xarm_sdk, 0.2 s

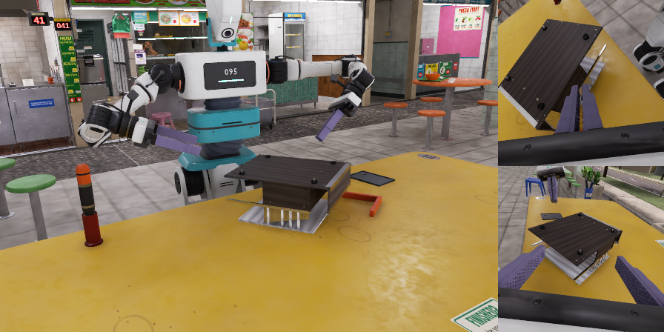R 486 -247 238, 20 91 -35, 98 -21 0, 128. L 434 206 197, 10 -72 -68, -94 15 -30, 6. Base. Camera 1559 -531 500, -88 37 -29, 40 92 -4
right.set_servo_cartesian([486.5, -247.5, 238.1, 179.3, -69.3, 78.3])
right.set_gripper_position(849)
left.set_servo_cartesian([434.3, 206.4, 196.8, -156.5, -41.8, -115.0])
left.set_gripper_position(40)
base.move(0.0, 0.0, 0.0)

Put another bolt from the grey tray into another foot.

right.set_servo_cartesian([486.5, -247.5, 238.2, 178.9, -69.3, 78.8])
left.set_servo_cartesian([432.6, 154.5, 199.1, -160.3, -54.6, -106.1])
left.set_gripper_position(1)
base.move(0.2, 0.0, 0.0)
